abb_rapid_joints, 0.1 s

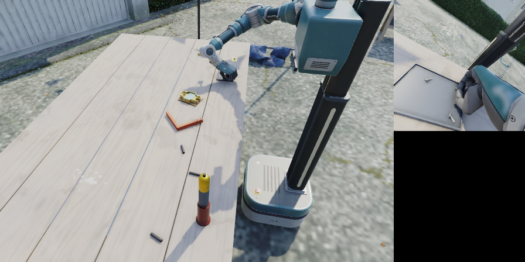R joints 62 49 -92 88 98 -103 -132, 369 -252 759, -13 -13 -98, -99 8 12, 0, tips 17 38 106, 19 52 108, 7 43 70, -10 41 63, -21 39 57. Torso joints 678. Base. Camera 310 1013 1538, 14 -71 -69, -98 -19 -1
MoveAbsJ [62.3,48.7,-91.6,88.3,98.3,-103.0,-131.9], vmax, fine, tool0;
g_MoveTo 0.0;
Set_thumb [17.3,38.5,106.1];
Set_index [19.1,51.6,107.9];
Set_middle [6.7,43.5,70.0];
Set_ring [-9.7,40.6,62.7];
Set_little [-20.9,39.4,56.9];
Set_torso [677.9];
Set_base [0.0,0.0,0.0];

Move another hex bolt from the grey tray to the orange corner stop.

MoveAbsJ [62.5,48.9,-91.5,88.6,98.5,-103.2,-131.7], vmax, fine, tool0;
Set_thumb [17.3,39.7,105.8];
Set_index [19.3,49.5,106.7];
Set_middle [6.6,43.4,70.7];
Set_ring [-9.9,40.8,62.9];
Set_little [-21.4,39.4,57.7];
Set_base [0.0,-0.1,0.0];
